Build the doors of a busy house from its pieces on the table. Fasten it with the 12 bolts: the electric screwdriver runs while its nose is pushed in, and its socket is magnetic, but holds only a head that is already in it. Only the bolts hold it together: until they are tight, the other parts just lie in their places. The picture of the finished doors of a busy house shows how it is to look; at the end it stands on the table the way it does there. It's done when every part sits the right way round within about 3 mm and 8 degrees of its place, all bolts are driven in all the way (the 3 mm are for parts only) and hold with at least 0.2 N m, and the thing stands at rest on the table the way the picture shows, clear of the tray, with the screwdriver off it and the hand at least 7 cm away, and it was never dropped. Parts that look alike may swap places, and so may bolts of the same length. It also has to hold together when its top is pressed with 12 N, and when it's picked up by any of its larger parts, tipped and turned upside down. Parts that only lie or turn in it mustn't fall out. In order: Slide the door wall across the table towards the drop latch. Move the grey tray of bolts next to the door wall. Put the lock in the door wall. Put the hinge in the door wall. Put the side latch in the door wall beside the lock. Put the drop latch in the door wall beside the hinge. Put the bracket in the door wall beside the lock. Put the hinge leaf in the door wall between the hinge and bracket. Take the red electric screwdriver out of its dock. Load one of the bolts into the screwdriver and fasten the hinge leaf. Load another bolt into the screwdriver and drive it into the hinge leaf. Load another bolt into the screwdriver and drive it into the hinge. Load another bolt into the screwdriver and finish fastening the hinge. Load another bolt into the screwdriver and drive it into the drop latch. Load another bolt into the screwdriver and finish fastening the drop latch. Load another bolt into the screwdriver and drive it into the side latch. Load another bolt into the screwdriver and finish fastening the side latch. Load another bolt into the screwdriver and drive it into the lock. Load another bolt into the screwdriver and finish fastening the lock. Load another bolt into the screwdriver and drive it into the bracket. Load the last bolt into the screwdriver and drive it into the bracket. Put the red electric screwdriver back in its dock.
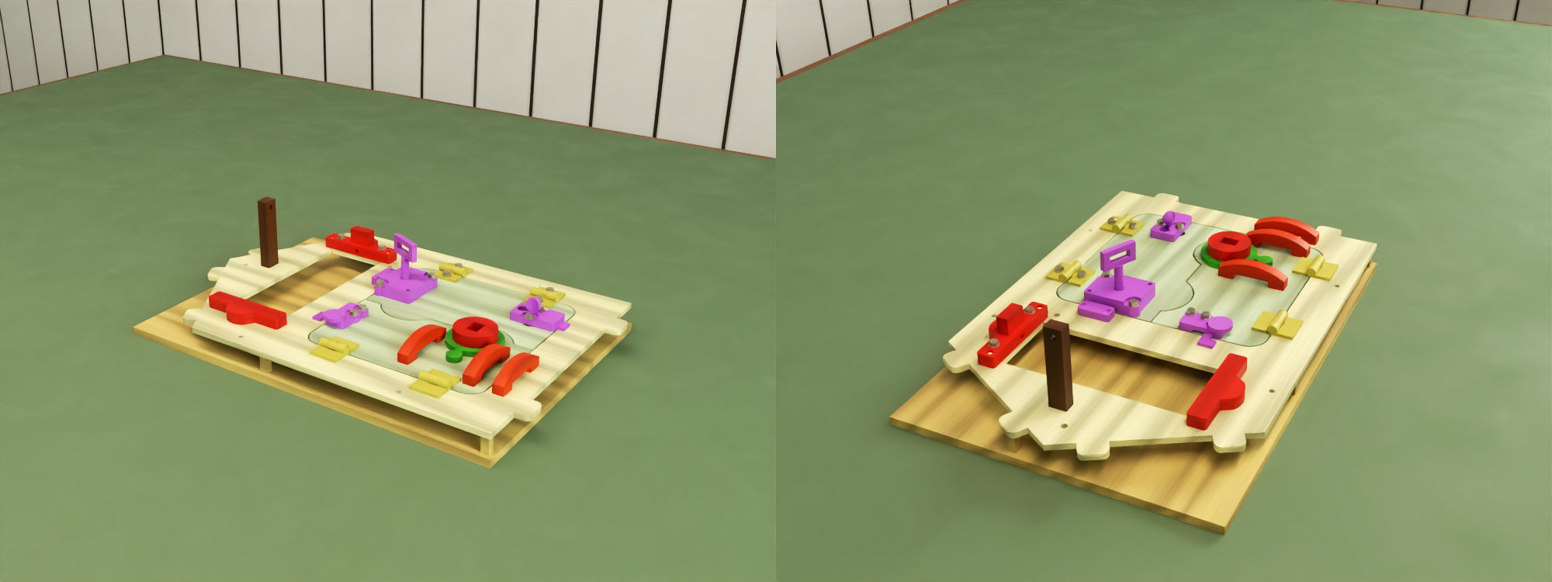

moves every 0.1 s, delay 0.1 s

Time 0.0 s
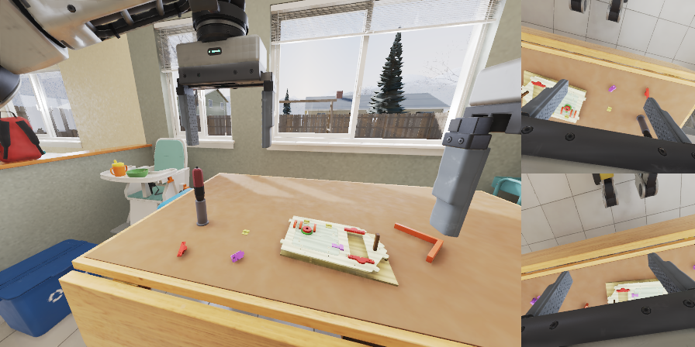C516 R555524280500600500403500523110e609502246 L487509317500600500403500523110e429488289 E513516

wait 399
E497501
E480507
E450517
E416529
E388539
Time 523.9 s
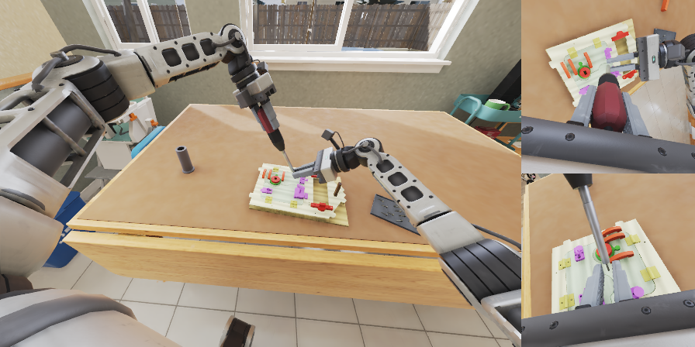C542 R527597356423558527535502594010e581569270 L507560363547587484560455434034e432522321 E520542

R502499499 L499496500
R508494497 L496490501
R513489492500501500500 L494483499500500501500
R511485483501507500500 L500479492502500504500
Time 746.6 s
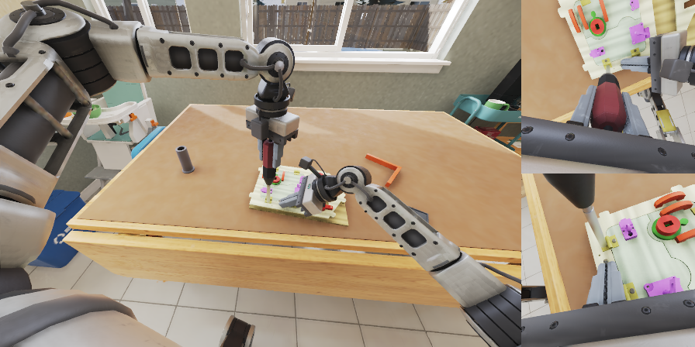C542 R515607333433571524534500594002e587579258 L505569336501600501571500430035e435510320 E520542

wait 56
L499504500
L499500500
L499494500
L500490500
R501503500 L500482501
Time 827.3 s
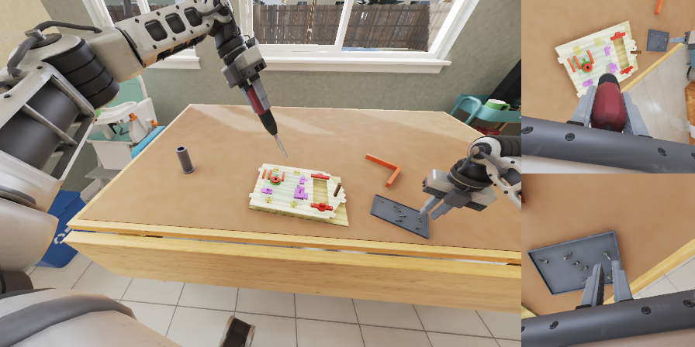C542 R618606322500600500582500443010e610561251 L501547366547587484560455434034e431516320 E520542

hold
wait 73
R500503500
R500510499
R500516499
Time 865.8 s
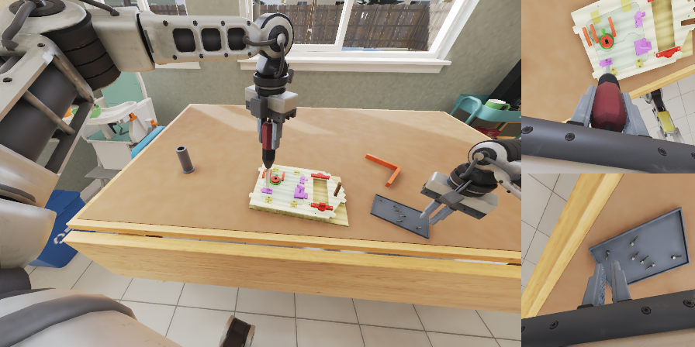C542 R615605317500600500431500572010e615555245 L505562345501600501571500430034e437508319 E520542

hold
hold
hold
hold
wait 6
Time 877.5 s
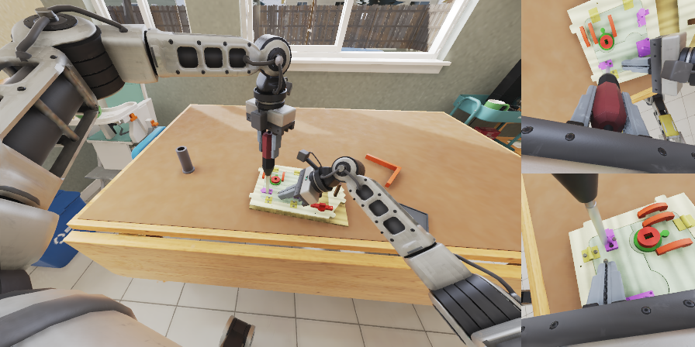C542 R515608342433570524533499594002e579581263 L505569346502600501571500430034e437511320 E520542

hold
hold
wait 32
L500505500
L500502499
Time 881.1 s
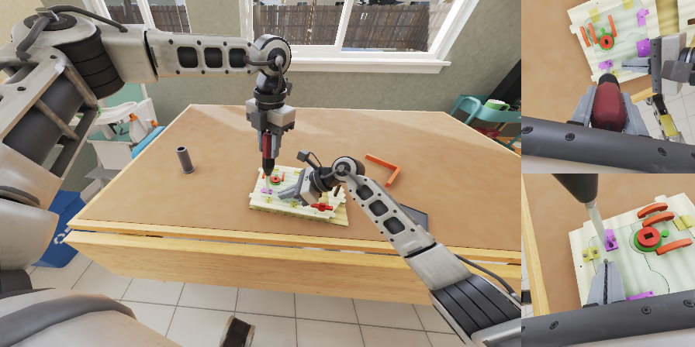C542 R515608342433570524533499594002e579581263 L505569346502600501571500430034e437511320 E520542

L500497499
L500493499
L500489499
L499480499
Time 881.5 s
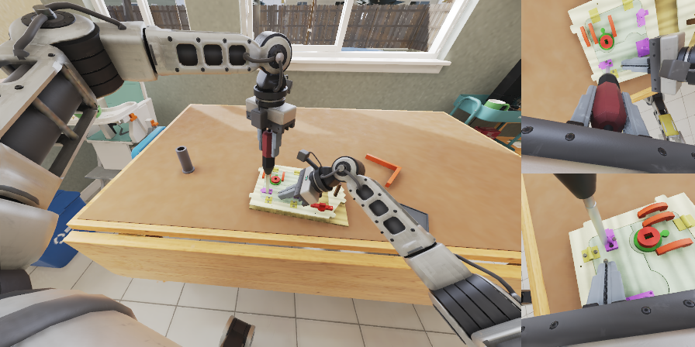C542 R515608341433570524533500594002e579581262 L505568345501600501571500430034e437511320 E520542

L500479500
L500488500
R501501500 L500496500
R504494499
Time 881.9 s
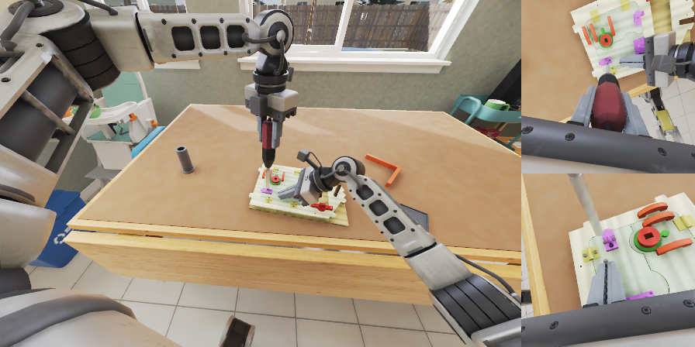C542 R515608342433570524533500594002e579581263 L505561345501600501571499430034e437508319 E520542

R506485499 L500495504500500498500
R508476503 L500484511498500493500
R511472509 L498478520495500486500
R514470516 L497483529492500479500e484511500
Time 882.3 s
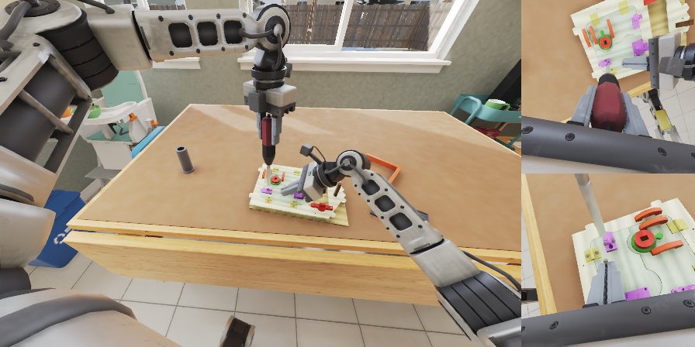C542 R517602342434571524533500594002e581578264 L505558347506600499571495430034e436508319 E520542

R516476522 L497492534491500475500
R518492526 L499497534492499475500
R517506525 L501501525494499480500
R513511519 L504507511497500490500
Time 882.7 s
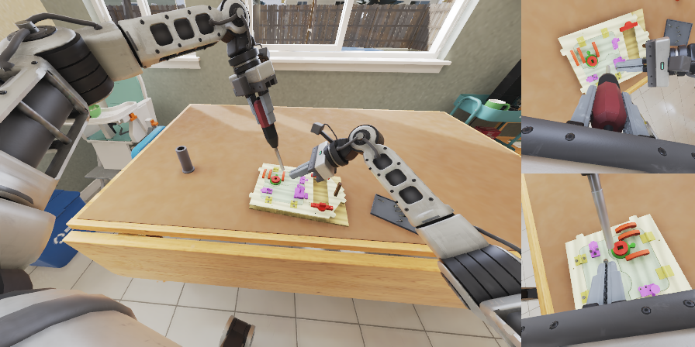C542 R524593351433571523533500594002e581570270 L504553361539591487564463433034e430515320 E520542

R507510512 L505509501499500497500
R503505505 L503505498
hold
hold
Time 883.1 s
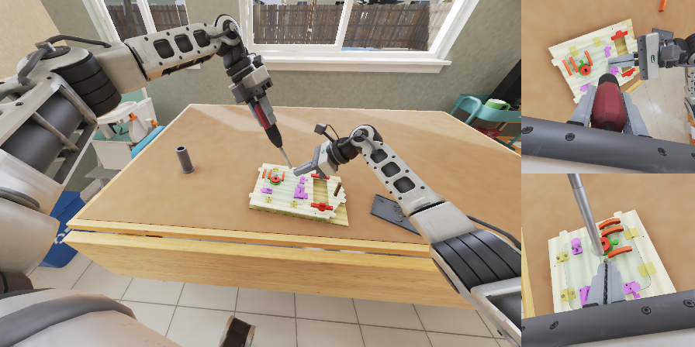C542 R528596356433571523533500594002e578567273 L505557363547587484560455434034e430519320 E520542

hold
hold
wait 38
L502499500
L505500500
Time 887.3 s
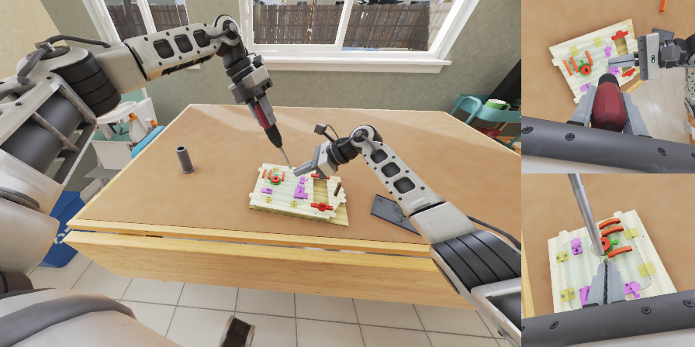C542 R528596356434571524533500594002e578567273 L505557363547587484560455434034e430519320 E520542

L506501500
R501499500 L506501500
L504501500
L503502500
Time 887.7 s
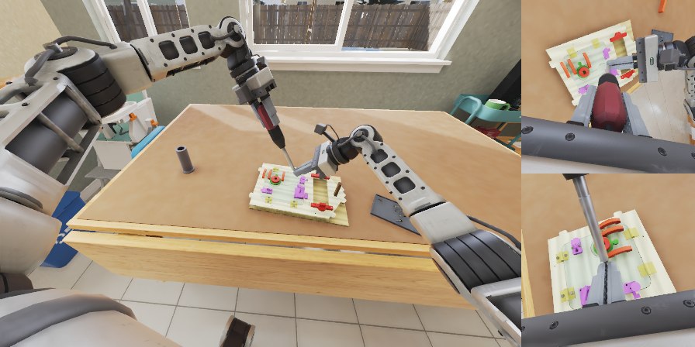C542 R528596356434571524533500594002e578567273 L508557363547587484560455434034e432520321 E520542

L501502500
L500502499
L499502499
L498502499
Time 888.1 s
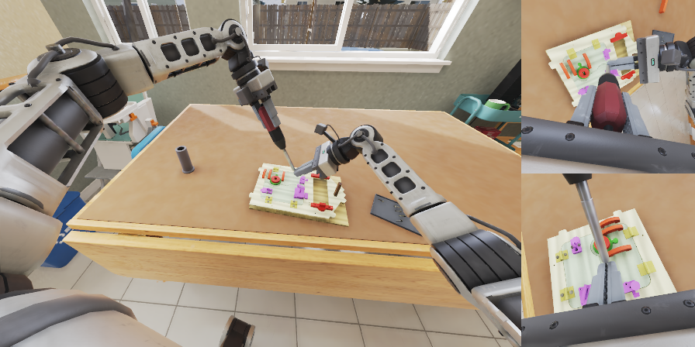C542 R528597356434571523533500594002e578567273 L508558363547587485560455434034e432520321 E520542

R499499500 L497502500
R499499500500500501500 L497502501
R499499500502500504500 L500501500
R499499500504500508500 L502500499
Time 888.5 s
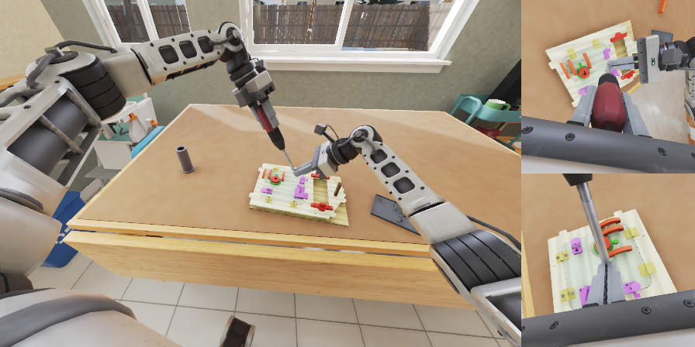C542 R528597356433570524533500594002e578567273 L507559364549586484560454434034e431521321 E520542

R499499500504500509500 L503499499
R499498501504500508500 L502499499
R499499501503500505500 L502500499
L503502499
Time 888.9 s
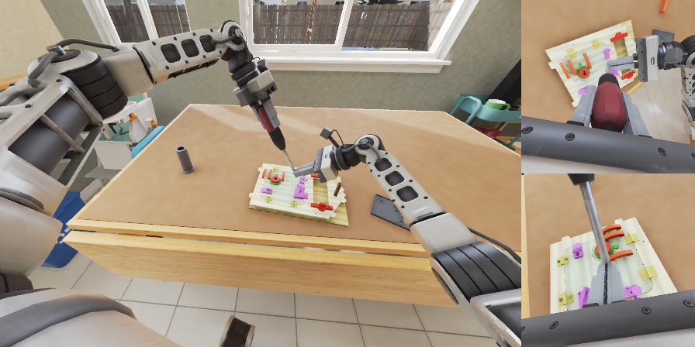C542 R528597356425561527533499594002e578571270 L508559363547587484560455434034e432520321 E520542

R499498500 L504503499
L504503498
L503503498
L502502499
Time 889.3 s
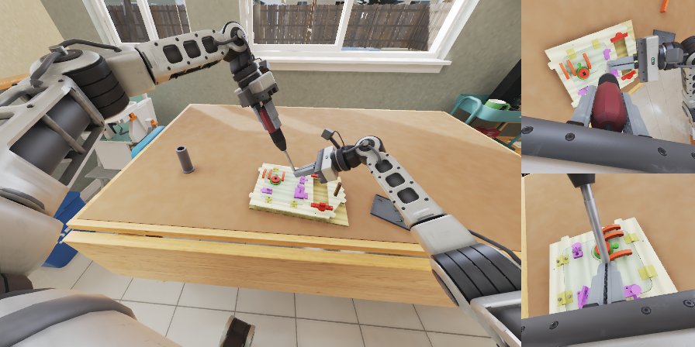C542 R528597356425561528534498594002e578571270 L509560363547587485561456434034e433520321 E520542

L500499500
L498497500
L498497500
hold
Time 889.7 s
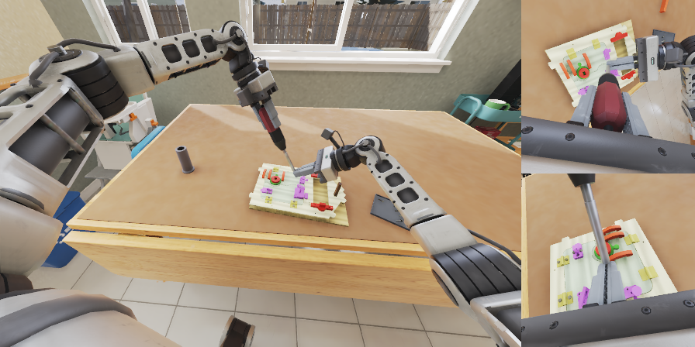C542 R528597356425560528533498594002e578571270 L508559363547587484560455434034e432520321 E520542

hold
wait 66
R499500500500500501515
R499500500500500501508
hold
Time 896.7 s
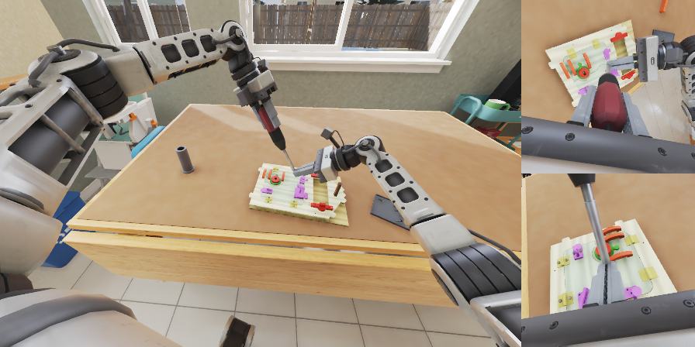C542 R527597357424559528533498594017e578571270 L508559363547587484560455434034e432520321 E520542

hold
R505498498 L498495501
R513492496499500499500 L494487502
R522486493494505499500e513499494 L498484502501500503500
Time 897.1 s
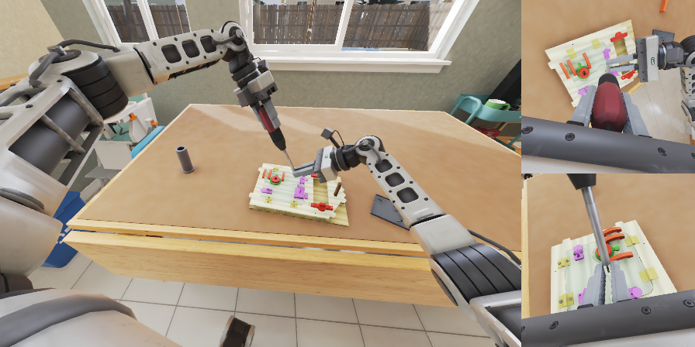C542 R528596356424559528533499594010e579571270 L508559363548587484560455434034e432520321 E520542

R528482491484515500500 L512487499503500508500
R532482489476523500500 L527493496505500514500
R533480489471528500500 L537496494507500517500
R532482488469530500500 L540499493507500518500
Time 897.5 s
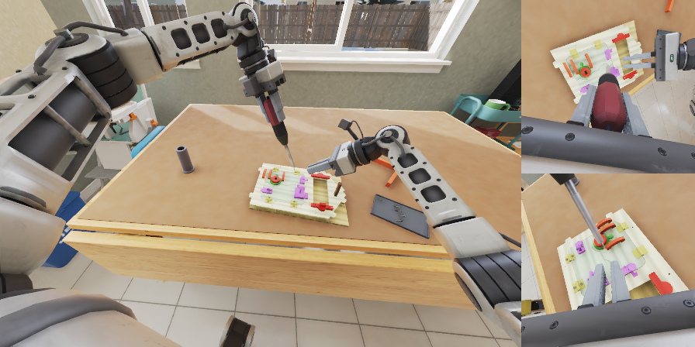C542 R539589353431566529551517584010e586570267 L513554363537592488565465432034e441515321 E520542

R532484488469531500500 L539500493507500518500
R533486487471532500500 L535504494506500517500
R533489487472533500500 L530509495506500514500
R533492487473535499500 L521514496504500509500
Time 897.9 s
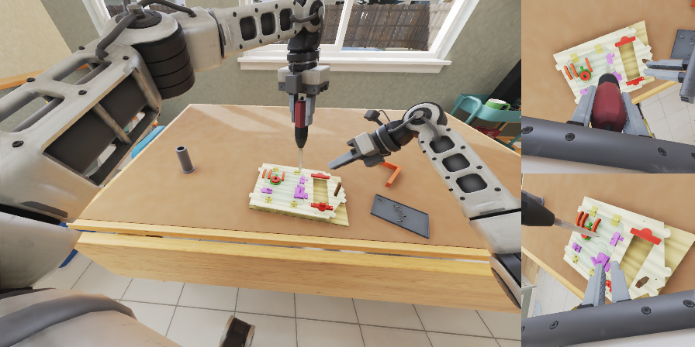C542 R553582348443578526581546537010e594563266 L529555361510599497571491430034e468511318 E520542

R533495487475536498500e509492496 L509517498
R532498486477537498500 L501514499
R531502486478538497500 L499506500500500500500
R532505487479538496500
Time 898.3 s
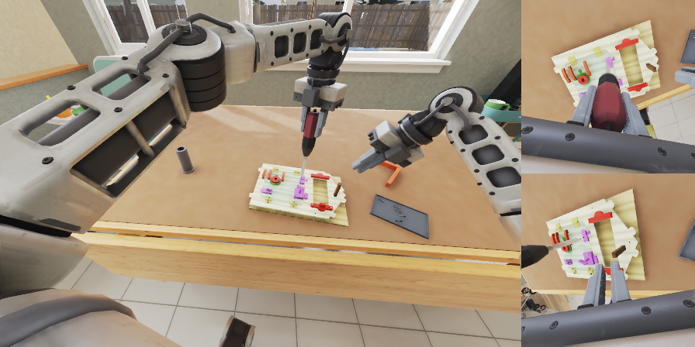C542 R568580342457588521584547473010e598560264 L535562359502600501571499430034e477514316 E520542

R533509487481539496500
R534515487483540496500e512497490
R533520487485540495500
R533523487487541494500
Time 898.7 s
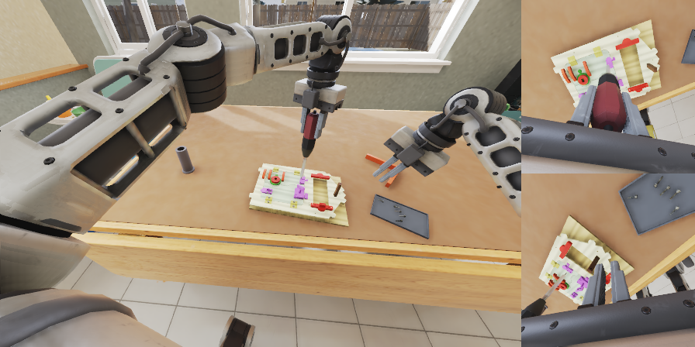C542 R583584336473595514553527420010e603558261 L535562359502600501571499430034e477514316 E520542

R532527487488541493500
R531529488490540493500
R531530488491539493500 L500499500
R528526489492534493500
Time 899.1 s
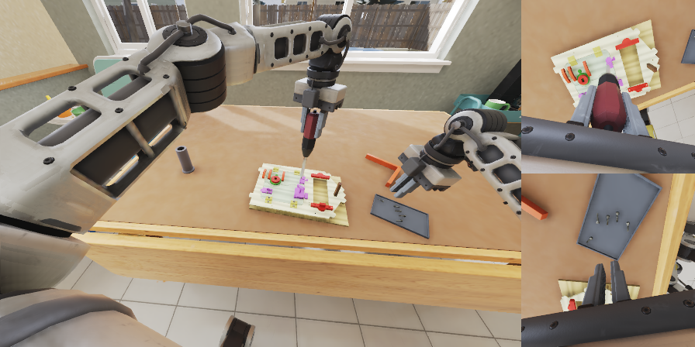C542 R597595331490599508497508400010e605560257 L535562359502600501571499430034e477514315 E520542

R521521491494526495500
R512513495496517497500
R505506498498508498500
hold
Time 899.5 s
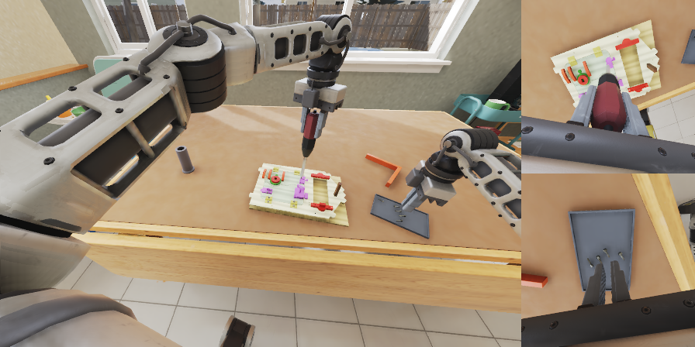C542 R606605327499600501458500409010e605562255 L535562359502600501571499430034e477514315 E520542

hold
hold
hold
hold
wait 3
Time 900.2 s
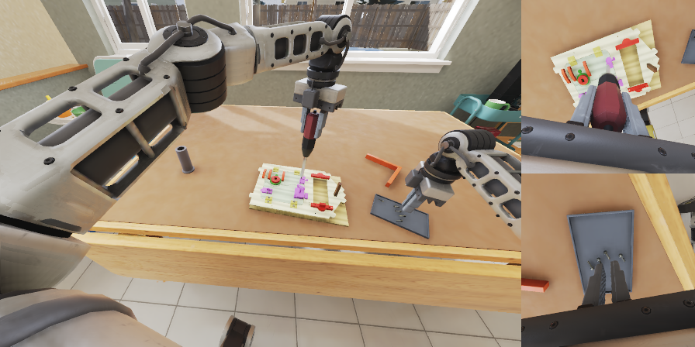C542 R607605327500600500457500410010e605562256 L535562359502600501571499430034e477514315 E520542

hold
hold
hold
hold
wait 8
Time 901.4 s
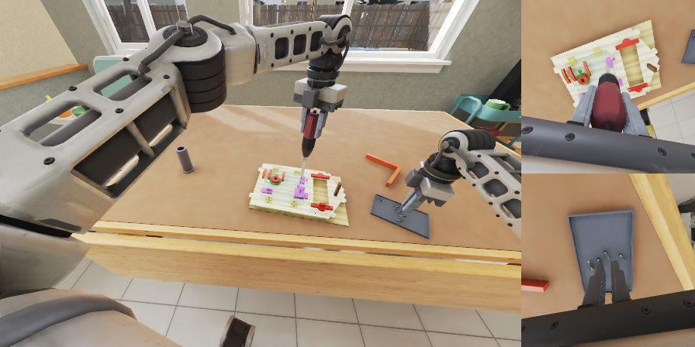C542 R607605327500600500457500410010e605562256 L535562359502600501571499430034e477514315 E520542

hold
hold
hold
hold
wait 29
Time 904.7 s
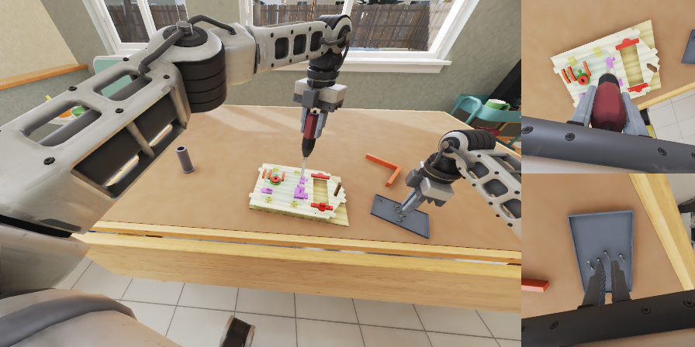C542 R607605327500600500457500410010e605562256 L535562359502600501571499430034e477514315 E520542

hold
hold
hold
hold
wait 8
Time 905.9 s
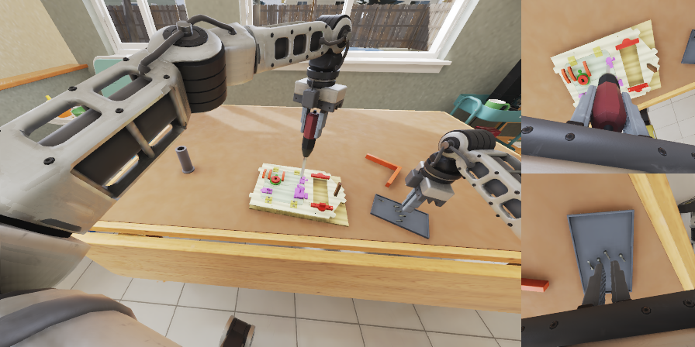C542 R607605327500600500457500410010e605562256 L535562359502600501571499430034e477514315 E520542

hold
hold
hold
hold
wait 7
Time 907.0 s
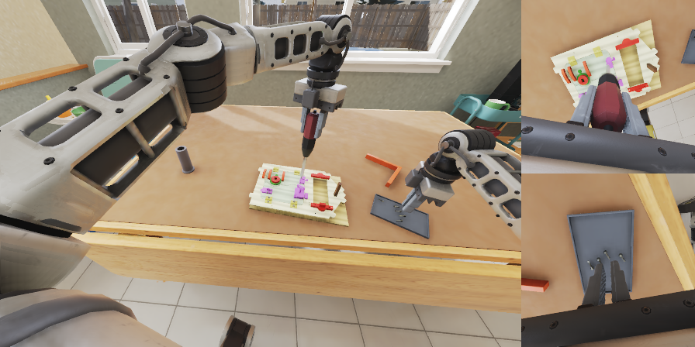C542 R607605327500600500457500410010e605562256 L535562359502600501571499430034e477514315 E520542

hold
hold
hold
hold
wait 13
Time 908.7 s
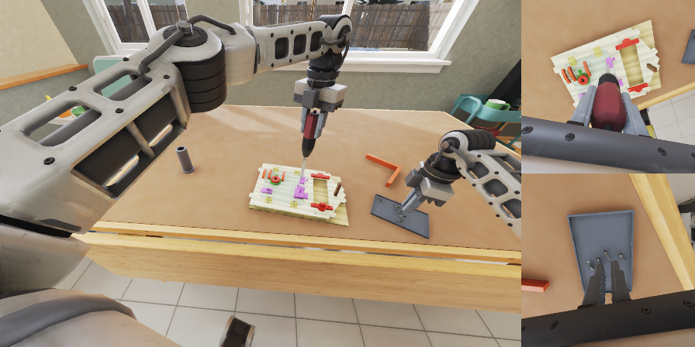C542 R607605327500600500457500410010e605562256 L535562359502600501571499430034e477514315 E520542

hold
hold
hold
hold
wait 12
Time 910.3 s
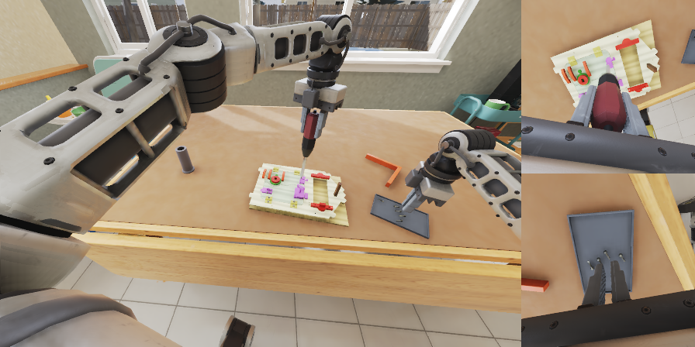C542 R607605327500600500457500410010e605562256 L535562359502600501571499430034e477514315 E520542

hold
hold
hold
hold
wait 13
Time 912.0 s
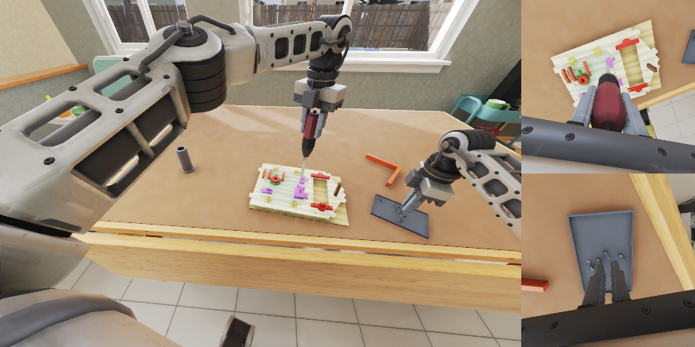C542 R607605327500600500457500410010e605562256 L535562359502600501571499430034e477514315 E520542

hold
hold
hold
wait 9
R501500500500493500500
